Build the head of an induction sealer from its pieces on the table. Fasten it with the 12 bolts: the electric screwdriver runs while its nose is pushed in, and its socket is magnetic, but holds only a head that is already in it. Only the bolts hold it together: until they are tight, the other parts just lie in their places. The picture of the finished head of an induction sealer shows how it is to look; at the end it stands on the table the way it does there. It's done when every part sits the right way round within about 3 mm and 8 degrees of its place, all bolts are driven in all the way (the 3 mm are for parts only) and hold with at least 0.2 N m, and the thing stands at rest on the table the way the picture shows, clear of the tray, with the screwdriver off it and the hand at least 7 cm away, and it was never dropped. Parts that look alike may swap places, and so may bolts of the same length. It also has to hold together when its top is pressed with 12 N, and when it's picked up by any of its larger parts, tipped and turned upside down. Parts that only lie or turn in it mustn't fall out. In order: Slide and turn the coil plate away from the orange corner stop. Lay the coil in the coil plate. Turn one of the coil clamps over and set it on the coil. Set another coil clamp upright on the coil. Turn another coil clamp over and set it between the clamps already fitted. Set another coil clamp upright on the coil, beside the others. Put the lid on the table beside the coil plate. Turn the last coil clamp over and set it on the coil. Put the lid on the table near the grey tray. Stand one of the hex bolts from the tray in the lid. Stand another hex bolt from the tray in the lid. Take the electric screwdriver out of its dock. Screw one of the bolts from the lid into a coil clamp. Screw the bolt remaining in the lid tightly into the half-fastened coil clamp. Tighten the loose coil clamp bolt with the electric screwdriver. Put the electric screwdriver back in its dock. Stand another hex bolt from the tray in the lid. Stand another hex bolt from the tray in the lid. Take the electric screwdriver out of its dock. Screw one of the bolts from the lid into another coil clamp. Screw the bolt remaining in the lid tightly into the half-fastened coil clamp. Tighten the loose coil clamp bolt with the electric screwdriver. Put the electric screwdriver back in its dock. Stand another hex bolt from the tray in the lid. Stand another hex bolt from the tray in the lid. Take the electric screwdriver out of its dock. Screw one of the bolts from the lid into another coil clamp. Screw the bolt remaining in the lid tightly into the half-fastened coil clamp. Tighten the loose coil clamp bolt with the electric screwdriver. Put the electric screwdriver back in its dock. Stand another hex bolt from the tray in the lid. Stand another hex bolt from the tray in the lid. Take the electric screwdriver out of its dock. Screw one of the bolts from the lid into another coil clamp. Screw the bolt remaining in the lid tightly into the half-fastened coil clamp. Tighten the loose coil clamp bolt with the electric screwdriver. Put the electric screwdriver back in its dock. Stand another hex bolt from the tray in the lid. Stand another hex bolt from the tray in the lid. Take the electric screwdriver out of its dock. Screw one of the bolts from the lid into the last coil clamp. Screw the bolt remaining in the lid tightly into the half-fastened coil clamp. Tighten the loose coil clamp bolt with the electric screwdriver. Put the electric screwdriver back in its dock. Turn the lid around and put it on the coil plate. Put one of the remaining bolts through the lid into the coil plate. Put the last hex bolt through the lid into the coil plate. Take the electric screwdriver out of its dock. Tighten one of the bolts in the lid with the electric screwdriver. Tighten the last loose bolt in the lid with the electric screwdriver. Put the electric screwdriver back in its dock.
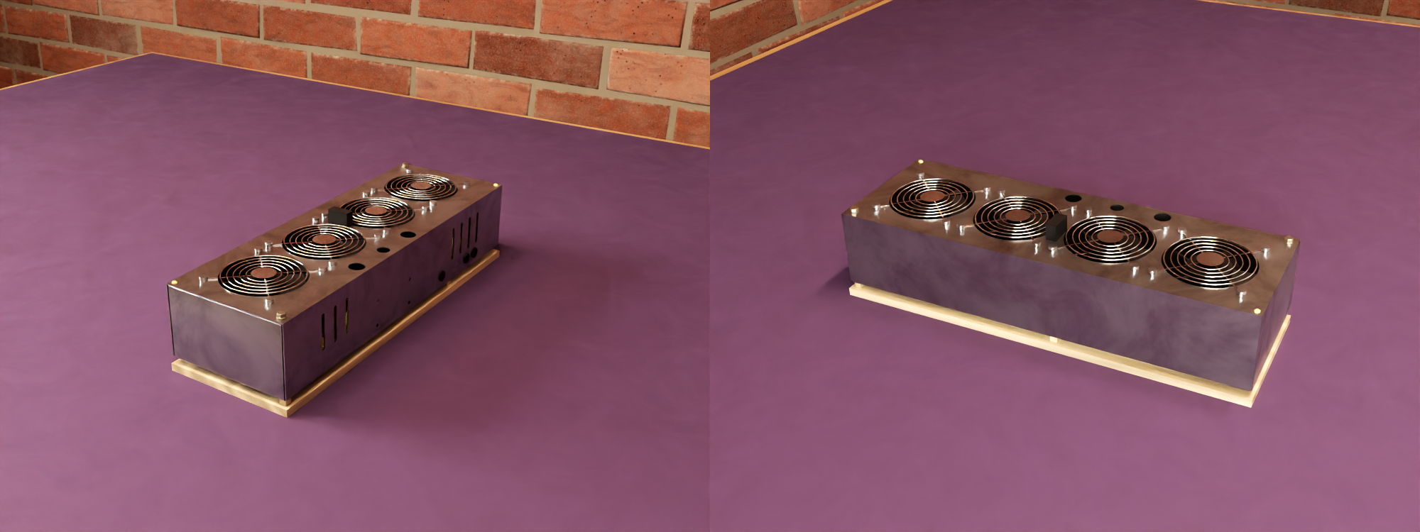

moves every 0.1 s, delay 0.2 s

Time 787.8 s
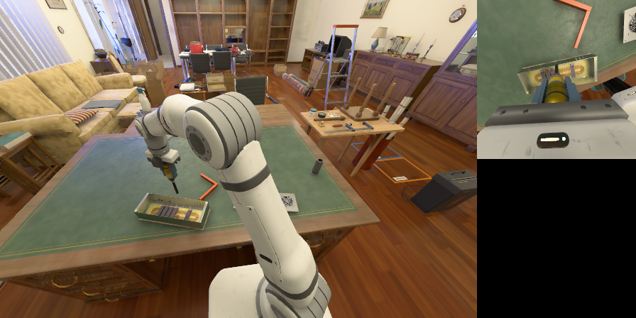C542 R431624364499600497596500472033e497534303

R548505511500509500500
R549505511500509500500
R549504510500509499500
R548506510500509499500
R549507510500508500500
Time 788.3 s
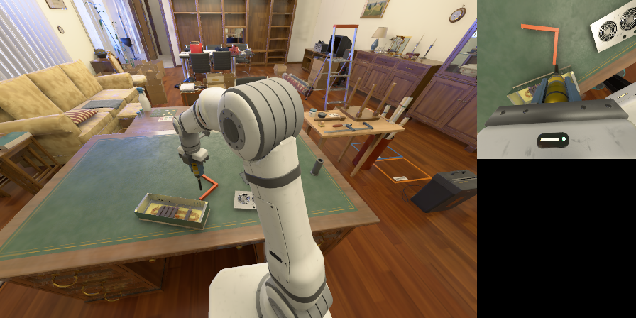C542 R457627371499600497590500456033e510529302

R549509510500508500500
R546511509500508499500
R540512509500507499500
R532511507500506499500
R523509504500505500500
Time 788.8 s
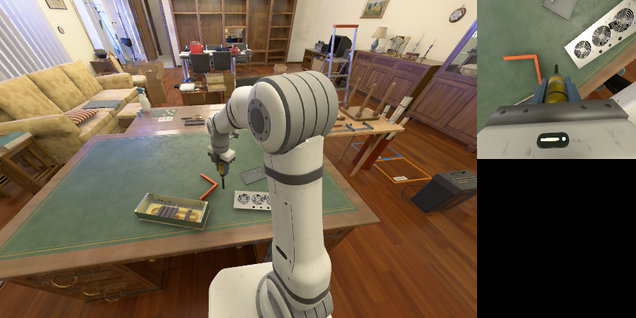C542 R484632377499600497582499442033e519527302

R514505502
R506502501
hold
hold
hold
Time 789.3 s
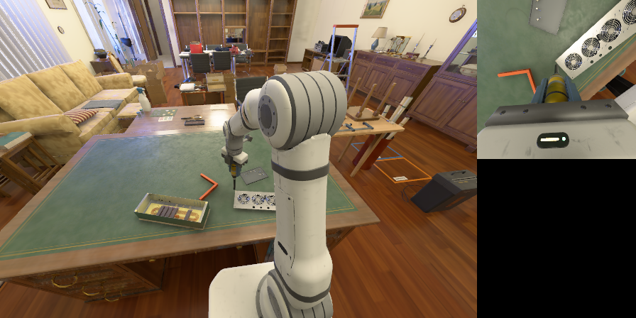C542 R495636380499600497577499437033e523527304

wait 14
R501499500
R502502501
R503505502
R504509503
R505510504
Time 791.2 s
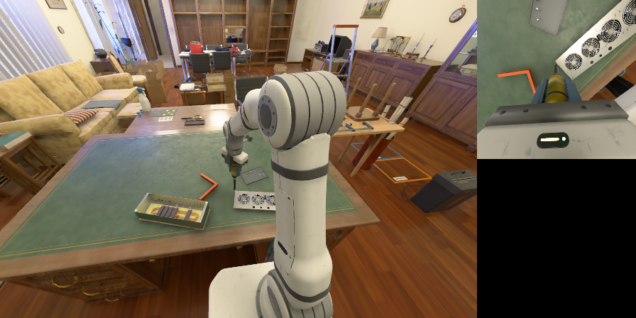C542 R495637380499600497578499437033e523527305

R503508503
R501505501
R500502500
hold
hold
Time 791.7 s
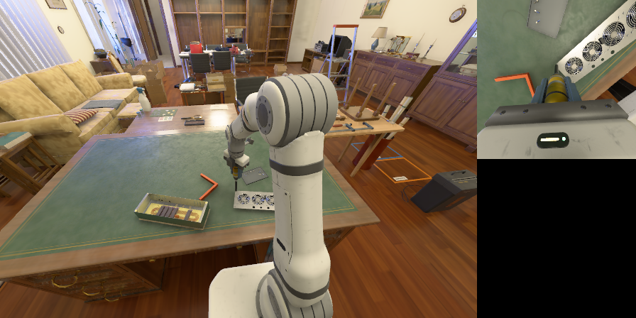C542 R497642381499600497578499437033e522529308

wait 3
R500502500
R500505500
R500505500
R500505500
hold
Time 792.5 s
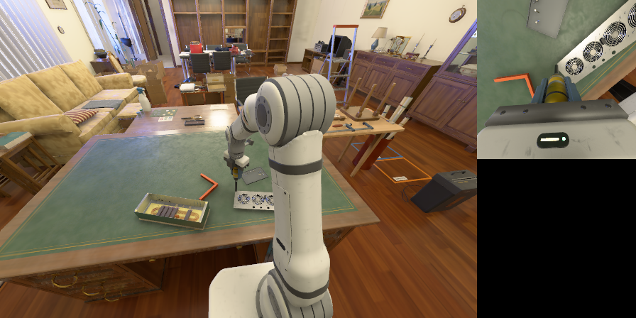C542 R497643382499600497578499437033e522529309

R500502500
R500502500
R500503500
hold
hold
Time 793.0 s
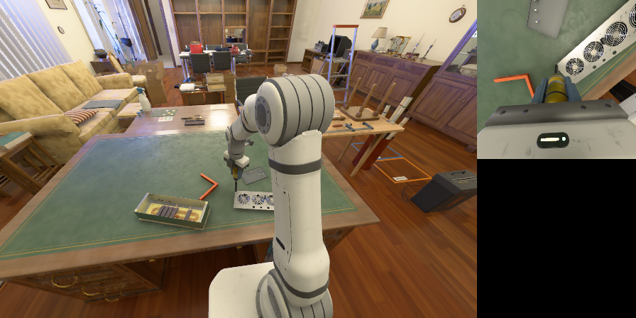C542 R497643382499600497578500437033e522529309

R500503499
R501503499
R501503500
hold
R500503500500501499500
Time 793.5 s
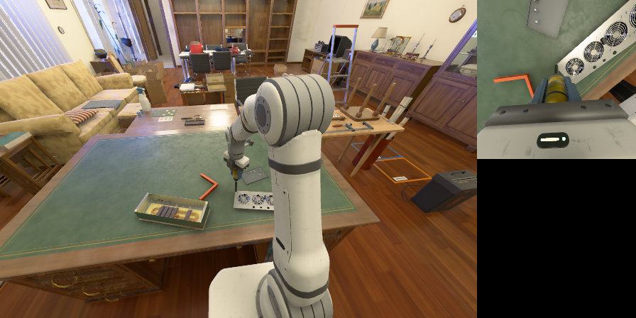C542 R497643382498600498578500437033e522529309

hold
hold
hold
hold
hold
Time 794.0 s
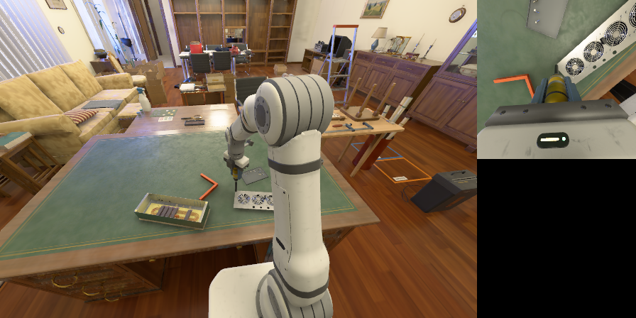C542 R497643382499600498577499436033e522529309

hold
hold
hold
hold
hold
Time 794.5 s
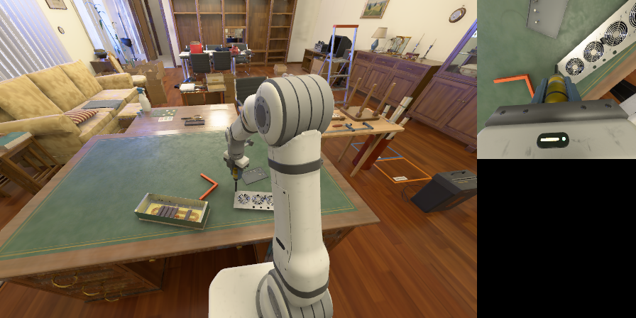C542 R497643382499600498577499436033e522529309

R500501500
R500499500
R501498500
R501495500
R500490500
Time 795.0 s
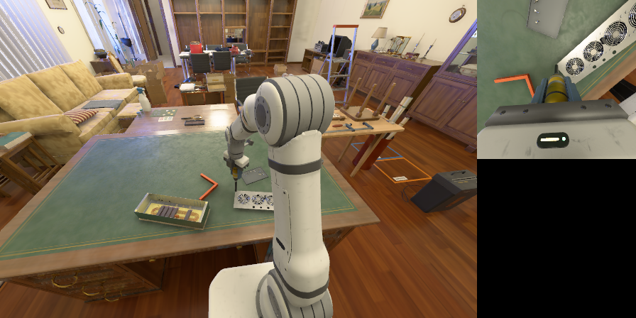C542 R497643382499600498577499436033e522529309

R499487499
R498487497
R497489496
R497493496
R498496498
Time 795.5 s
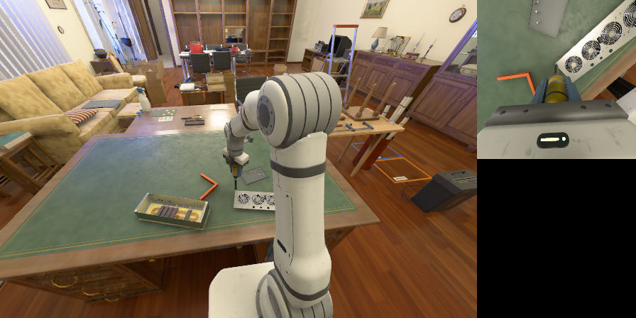C542 R496638381499600498577499436033e522528306

hold
hold
R500499499
hold
hold
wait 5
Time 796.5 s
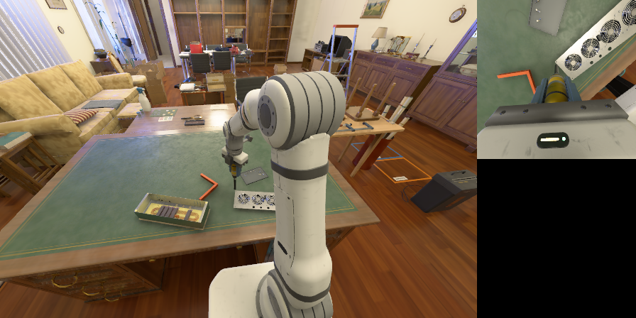C542 R495637380499600498577499436033e523527305

hold
hold
hold
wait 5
R497498499500499500500
R492495497500498500500
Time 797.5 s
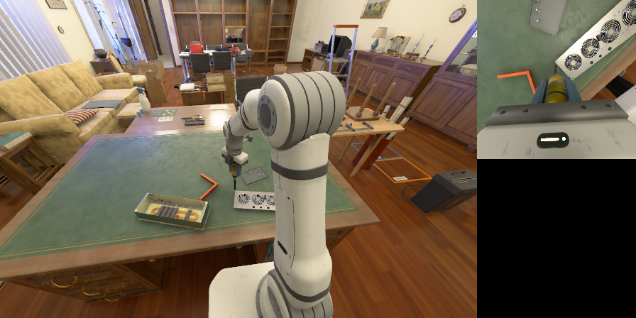C542 R495637380499600498577499436033e522527305

R484492493500497500500
R475489490500496500500
R467487487500494500500
R460486485500493500500
R455487482500492501500
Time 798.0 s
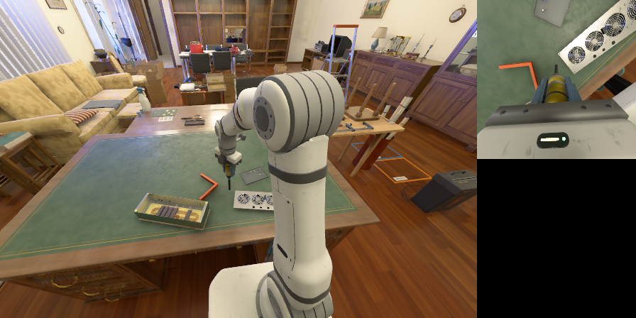C542 R487633377500600498580499441033e521527302

R453488481500492501500
R453489481500492500500
R454491482500492500500
R454492482499492501500
R453492482499492501500
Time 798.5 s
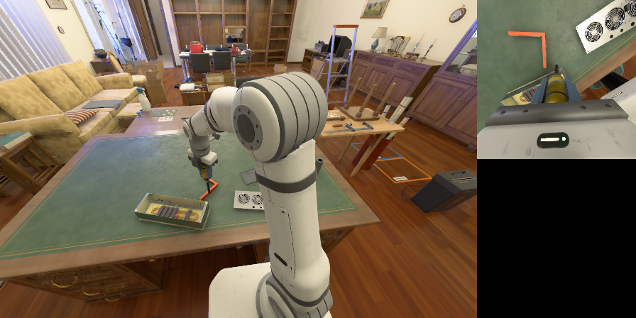C542 R460627365500600498589499455033e512527298

R453493482500492500500
R453494482500492500500
R454496483500491501500
R454498484500491501500
R455500483500492500500
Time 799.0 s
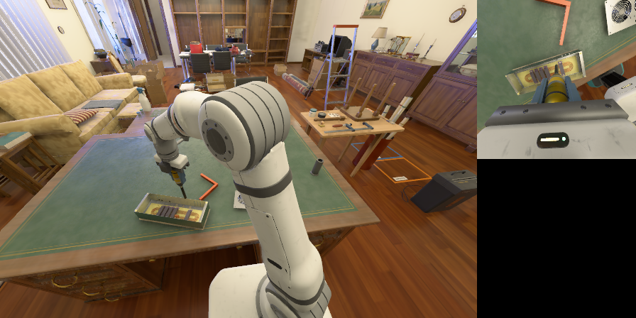C542 R437624356501600497595499467033e503529297

R455501482500492500500
R458502483500492501500
R463504485500494501500
R473505488500495501500
R482504491
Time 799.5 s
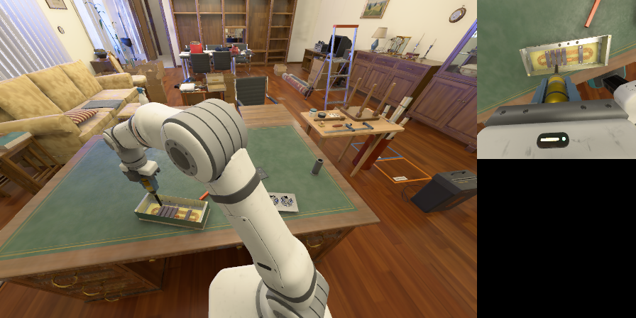C542 R413624346501600498598499482033e490535297

R491501495500498500500
hold
R499499500
hold
hold
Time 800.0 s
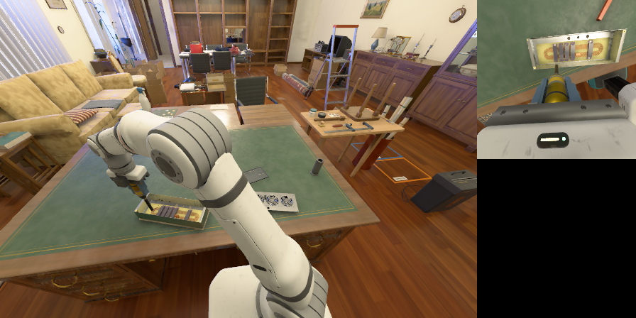C542 R406626343501600498599499487033e484539297

hold
hold
hold
hold
hold
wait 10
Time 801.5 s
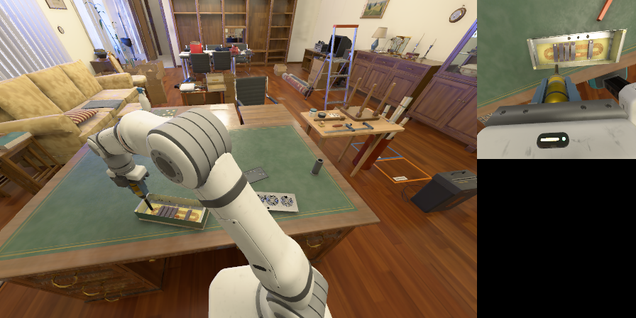C542 R406626343501600498599499487033e484539297

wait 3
R500503499
R500508499
R499516499
R499523499
R500525499
R500521500
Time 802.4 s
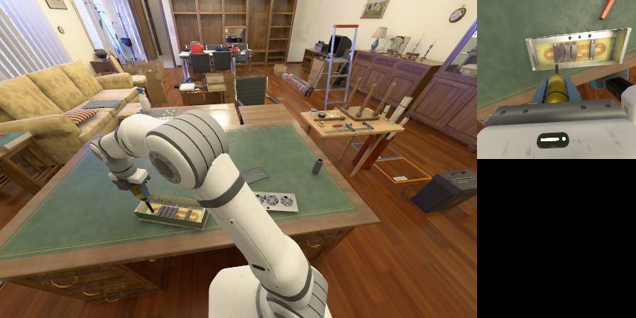C542 R405633342501600497599499487033e482540298

R500514500
R500507500
R500502499
hold
hold
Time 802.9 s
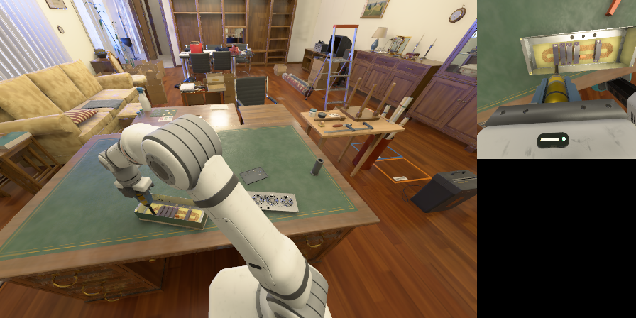C542 R405641342501600498599499487033e480542299

hold
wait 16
R501499501
R501500502
R501501501
R500501500
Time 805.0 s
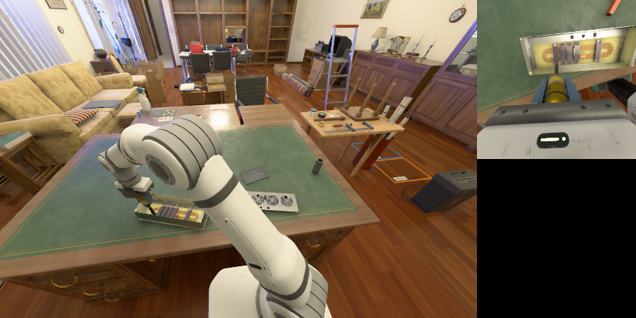C542 R405641342501600498599499487033e480542299

R500501500
hold
R500501500
R500501500
R500501500
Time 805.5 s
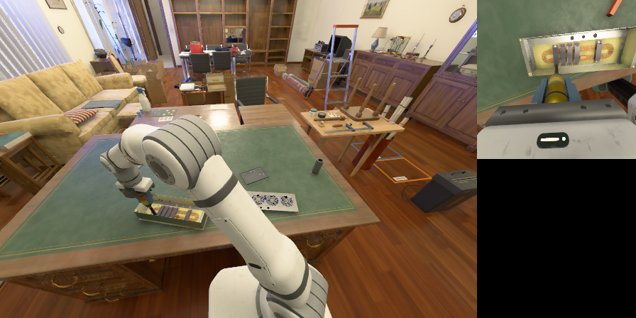C542 R405642343501600498599499487033e480543300

R501501500
hold
R500499500
hold
hold
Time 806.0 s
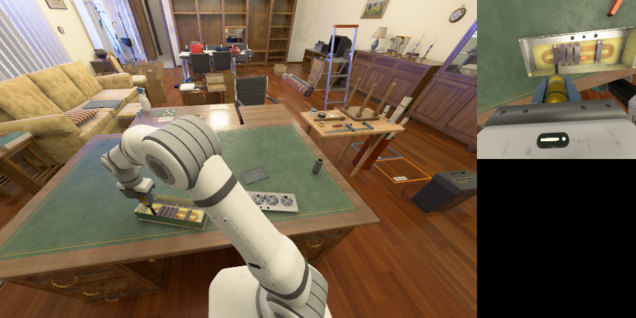C542 R405642343501600498599499487033e479543300

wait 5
R501501499
R501505499
R501506499
R500506500
hold
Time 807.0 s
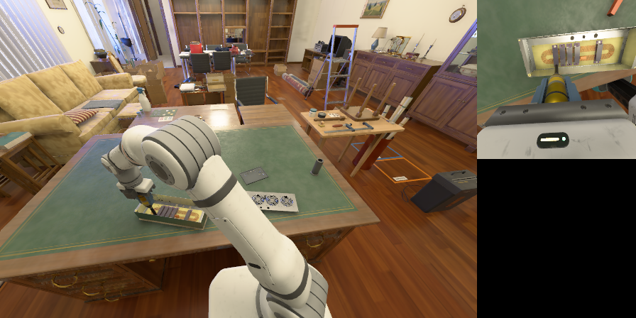C542 R405643343501600498599499487033e479543300

hold
R500503500
hold
R500504499
hold
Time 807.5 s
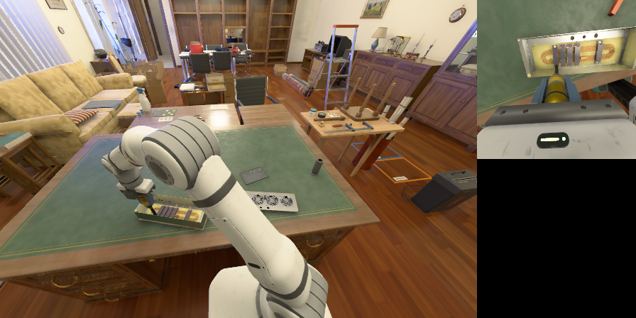C542 R405643343501600498599499487033e479543300

hold
R501504500
hold
R500504500
hold
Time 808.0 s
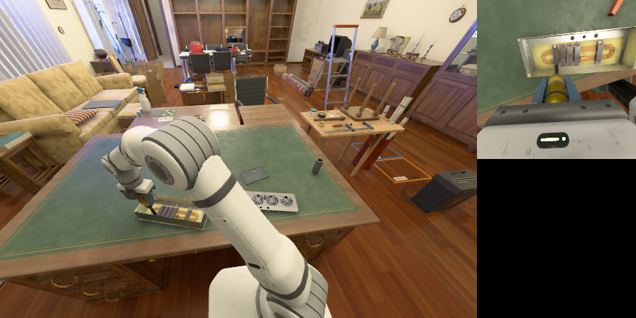C542 R405644343501600498599499487033e479543300

hold
hold
hold
R500504500
hold
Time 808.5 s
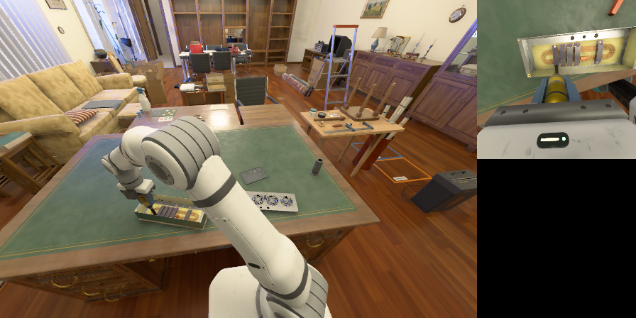C542 R405644343501600498599499487033e479543300

R500504500
hold
hold
R500504500
hold
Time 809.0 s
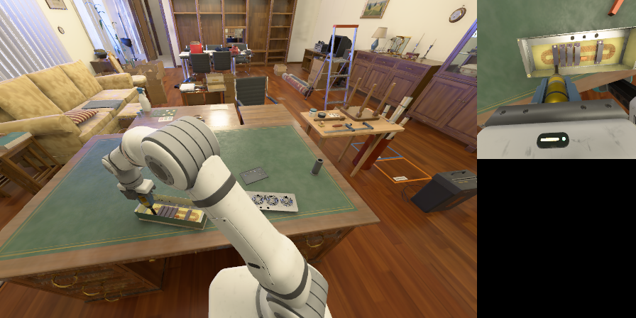C542 R405644343501600498599499487033e479544300

hold
hold
R500504500
hold
hold
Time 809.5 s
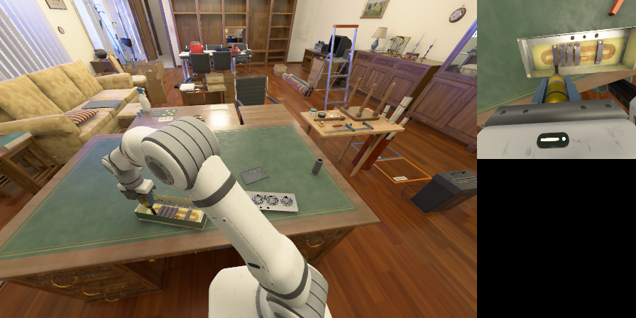C542 R405644343501600498599499487033e479544301

hold
hold
hold
R500504500
hold
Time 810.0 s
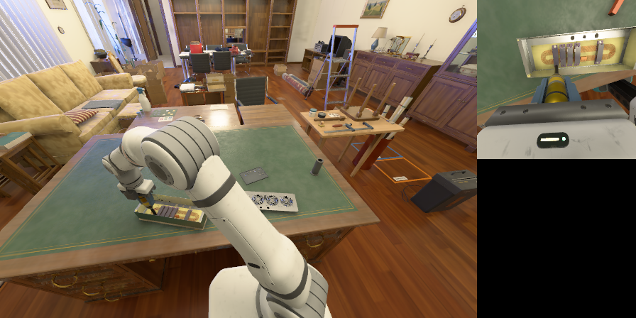C542 R405644343501600498599499487033e479544301

hold
hold
hold
hold
hold
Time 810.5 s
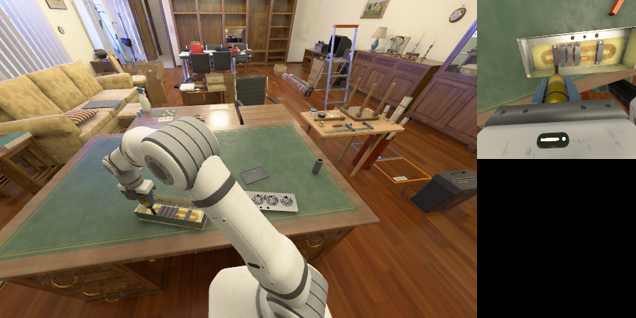C542 R405645343501600498599499487033e479544301

R500502500
R500500500
R500498500
R500498500
R500497500
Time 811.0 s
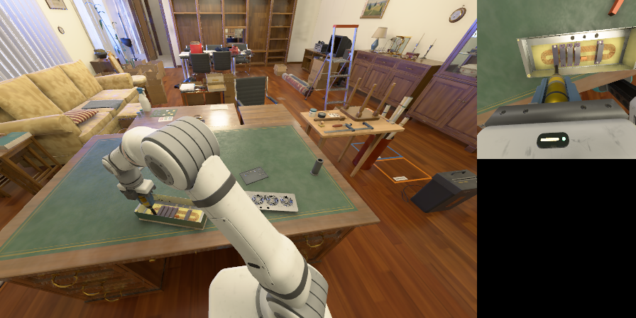C542 R405644343501600498599499487033e479544300

R500495500
hold
hold
hold
hold
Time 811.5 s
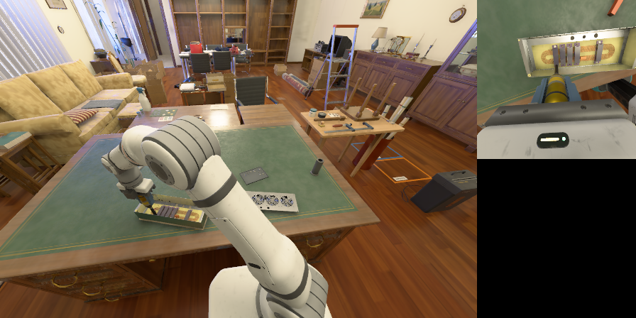C542 R405643343501600498599499487033e479543300

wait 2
R501498500
R501496500
R501494500
R501492502
R501491507
